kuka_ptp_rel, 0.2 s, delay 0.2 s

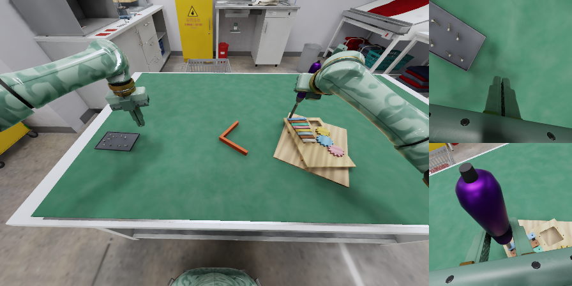R joints 79 47 -52 98 60 -93 -99, 712 -335 175, 76 -20 -62, -25 -97 0, 31. L joints 105 40 -88 74 130 -115 88, 615 274 100, -7 -2 -100, 25 -97 0, 2. Torso joints 188. Base. Head 0 50. Camera 214 0 455, 65 0 -76, 0 -100 0

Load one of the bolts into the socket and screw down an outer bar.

R: GRIP(0.4)
L: PTP_REL {A1 1.57, A2 -2.52, A3 -1.70, A4 -1.44, A5 2.22, A6 0.82, A7 8.80}
L: GRIP(0.0)
